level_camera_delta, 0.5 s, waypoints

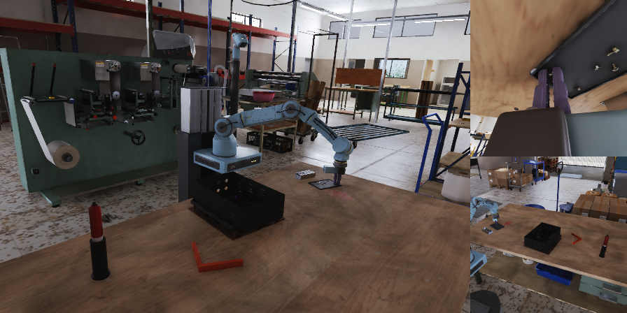R 556 543 1469, -1 100 0, -99 -1 12, 6. Base. Camera 559, 1 28 96, 100 -4 0

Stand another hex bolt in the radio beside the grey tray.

R483479510495511501498 B500500500
